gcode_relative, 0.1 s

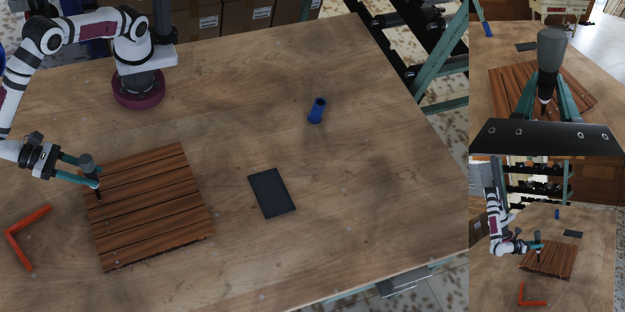R 391 -183 181, 43 84 -33, 89 -45 0, 29. Camera 1003 -117 1210, -47 24 -85, 32 94 8

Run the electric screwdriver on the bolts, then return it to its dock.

G91 G1 X-0.1 Y0.2 Z-0.9 A0.0 B0.0 C0.7 S0.4
